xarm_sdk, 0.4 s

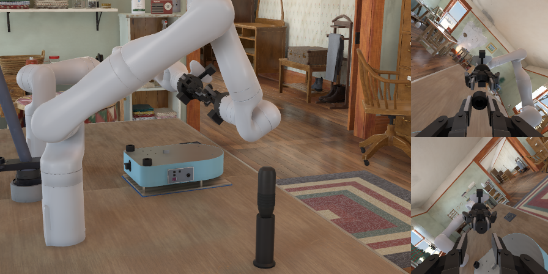R 506 -113 271, 0 100 0, 71 0 -71, 42. L 507 -18 267, 0 -100 -5, -71 -3 71, 26. Camera -65 -1671 565, 32 92 -24, 94 -33 1
right.set_servo_cartesian([505.9, -112.7, 271.4, -89.9, -45.0, -0.3])
right.set_gripper_position(419)
left.set_servo_cartesian([507.3, -17.9, 267.2, 93.9, -44.8, -2.9])
left.set_gripper_position(257)

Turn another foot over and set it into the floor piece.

right.set_servo_cartesian([484.4, -189.3, 294.2, -98.8, -43.5, 6.2])
left.set_servo_cartesian([512.0, 12.2, 236.4, 124.9, -39.2, -24.2])
left.set_gripper_position(228)
